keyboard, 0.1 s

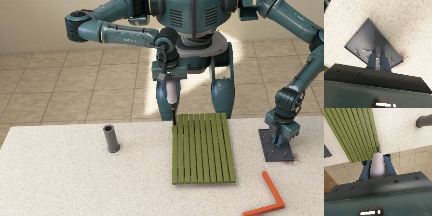R -32 779 888, 1 100 0, -100 1 2, 34. L 331 971 805, 0 100 0, 55 0 -84, 12. Base. Camera 986, -6 69 72, 100 8 0

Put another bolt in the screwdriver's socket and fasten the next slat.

R> x33
